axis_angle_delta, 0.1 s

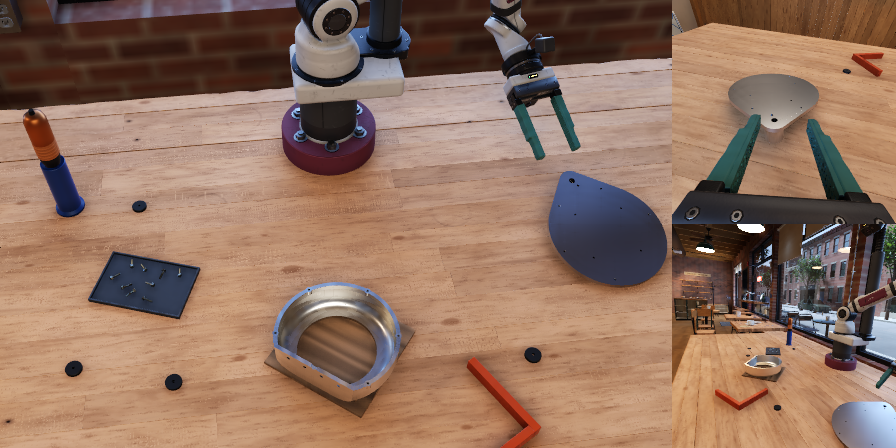R 138 371 77, 90 19 -39, 20 -98 -2, 55. Camera 985 -111 954, -64 8 -77, 12 99 0

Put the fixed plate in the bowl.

position: -0.5 0.2 -3.4; rotation: -0.26 0.19 0.95 3.7
